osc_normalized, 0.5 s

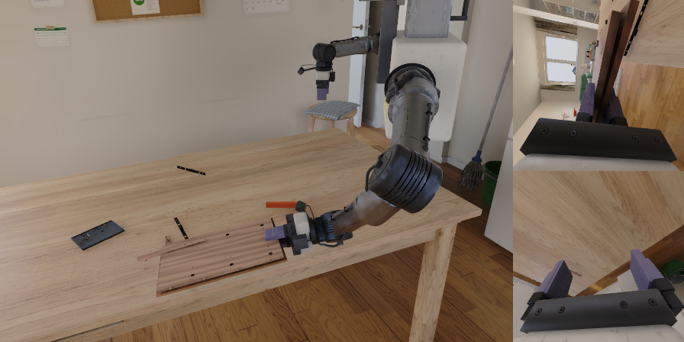R 328 -400 309, 0 0 -100, 0 -100 0, 94. L 368 466 155, 95 26 -17, -16 -5 -99, 15. Base. Camera 160 1301 763, 25 -87 -43, -97 -25 -4

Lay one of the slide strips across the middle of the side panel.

[0.000, 0.000, 0.000, 0.000, 0.000, 0.000, -1.00, -0.073, -0.074, -0.065, -0.003, -0.010, -0.332, 0.99, 0.000, 0.000, 0.000]
